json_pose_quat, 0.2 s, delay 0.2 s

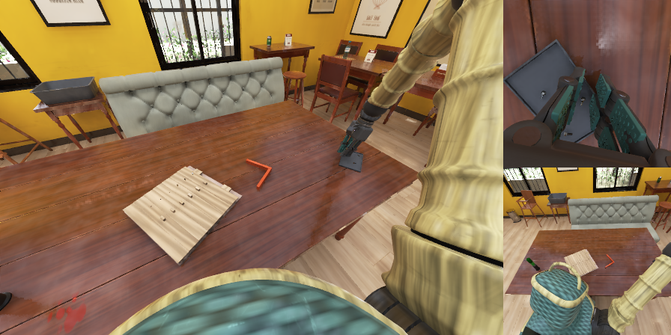R 682 -598 38, 0 18 -98, 100 -3 0, 19. Base. Camera 131 -17 550, 71 -14 -69, -20 -98 0
{"arm": {"position": [0.682, -0.598, 0.038], "rotation": [0.063, -0.716, -0.692, -0.064], "gripper": 0.019}, "base": [0.000, 0.000, 0.000]}

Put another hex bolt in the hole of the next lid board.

{"arm": {"position": [0.682, -0.596, 0.029], "gripper": 0.014}}
